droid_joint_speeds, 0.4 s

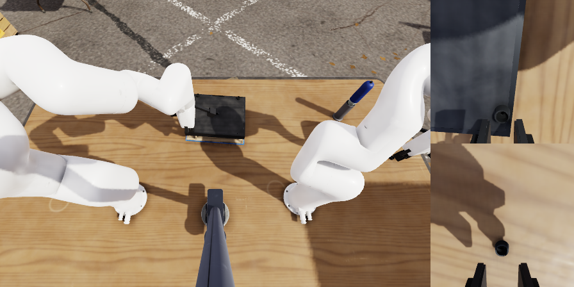R joints -23 20 -46 129 24 39 -103, 223 -761 61, 0 0 -100, 28 -96 0, 30. L joints 11 -13 29 150 10 41 -58, 332 105 112, 0 -1 -100, -100 0 0, 22. Head 0 63. Camera -97 0 788, 45 0 -89, 0 -100 0

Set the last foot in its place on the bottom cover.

[0.00, 0.00, 0.00, 0.00, 0.00, 0.00, 0.00, 0.66, 0.02, -0.08, -0.02, -0.03, 0.03, 0.10, -0.02, 0.75, 0.00, 0.00]
